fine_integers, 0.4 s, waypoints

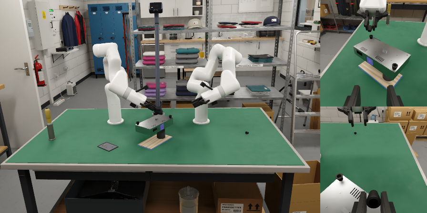R 444 0 255, 0 86 -51, 100 1 0, 19. L 391 278 256, 14 -91 -39, -99 -15 0, 36. Camera 2058 202 797, -94 -9 -32, -8 100 -3
44386,35,25464,-15898,-16015,-9036,1876,39082,27815,25625,16333,-14053,10817,3552

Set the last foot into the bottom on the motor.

48529,-507,24502,-18850,-18981,-5670,1020,36884,39636,25419,20536,-15534,8163,3553
